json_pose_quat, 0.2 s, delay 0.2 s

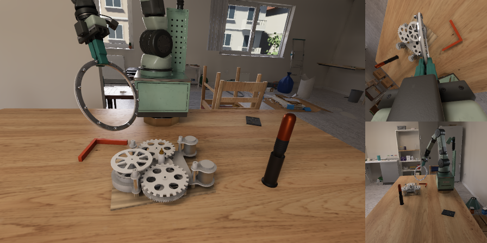R 282 -209 1082, 36 27 -89, -52 -74 -43, 9. Camera 930 -52 1158, -90 16 -40, 15 99 6
{"arm": {"position": [0.282, -0.209, 1.082], "rotation": [0.189, -0.924, 0.306, -0.131], "gripper": 0.009}}

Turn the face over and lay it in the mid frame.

{"arm": {"position": [0.348, -0.144, 1.080], "rotation": [0.246, -0.941, 0.193, -0.130], "gripper": 0.000}}
